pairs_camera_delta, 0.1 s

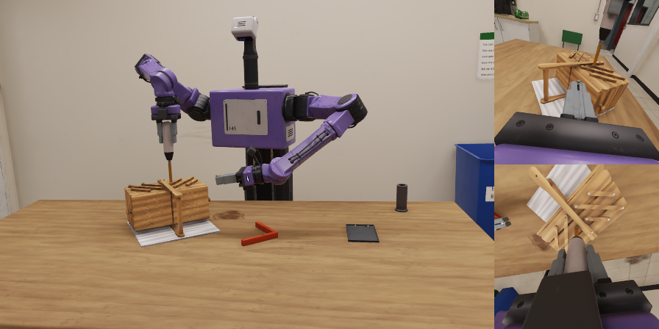R -285 -90 1633, 3 98 21, -99 0 15, 36. L -95 54 1570, -97 15 18, 15 -22 96, 2. Base. Camera 1324, -4 -98 -21

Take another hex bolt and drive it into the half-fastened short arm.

R: position x=+0 y=+2 z=+1 rotation rx=+0.3 ry=+0.0 rz=-0.2 grip=-34 | L: position x=+0 y=+1 z=+0 rotation rx=+0.1 ry=+0.0 rz=+0.0 grip=-2 | base forward=+0 left=+0 turn_left=+0.0
